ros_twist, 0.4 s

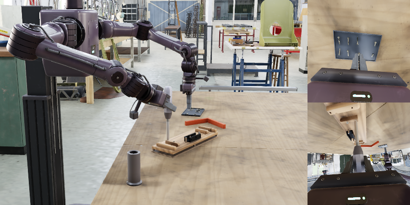R 473 -247 925, 55 66 -51, -76 64 0, 29. L 539 325 795, 1 -2 -100, -17 -98 2, 2. Base. Camera 561 -1653 1265, -10 97 -22, 99 10 0

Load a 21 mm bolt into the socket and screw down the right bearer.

right_twist: {linear: {x: -0.001, y: -0.003, z: 0.001}, angular: {x: 0.00, y: 0.00, z: 0.00}}
right_gripper: {position: 0.000}
left_twist: {linear: {x: -0.004, y: -0.168, z: 0.069}, angular: {x: -0.65, y: -0.60, z: -0.44}}
left_gripper: {position: 0.000}
cmd_vel: {linear: {x: 0.000, y: 0.000}, angular: {z: 0.000}}
